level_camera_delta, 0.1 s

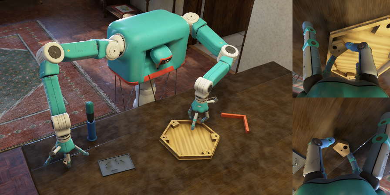R -314 1085 1003, 5 99 -10, -40 11 91, 48, tips 0 -31 124, 96 0 109, 0 30 124, -92 0 112. L 307 1047 1277, 0 100 1, 90 1 -44, 34, tips 0 23 123, 83 0 119, 0 -25 123, -75 0 122. Base. Camera 1104, 2 58 81, 100 -4 0

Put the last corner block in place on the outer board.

R499502502511500505506t500497500i500500500m500503500r497500497 L500504501500500500485t500483492i502500499m500525488r500500500 B500500500
